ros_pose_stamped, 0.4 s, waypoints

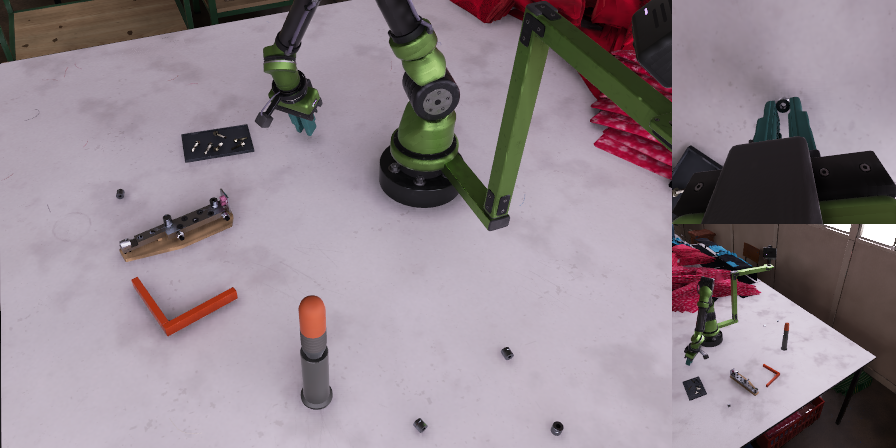R 171 -221 31, -28 -24 -93, -65 76 0, 14. Camera 510 875 858, -25 -67 -70, -93 35 -1
pose: {position: {x: 0.1709, y: -0.2208, z: 0.0307}, orientation: {x: 0.337, y: -0.922, z: 0.066, w: 0.176}}
gripper: {position: 0.0144}

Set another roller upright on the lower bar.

pose: {position: {x: 0.1946, y: -0.2156, z: 0.0549}, orientation: {x: 0.393, y: -0.915, z: 0.032, w: 0.085}}
gripper: {position: 0.0116}
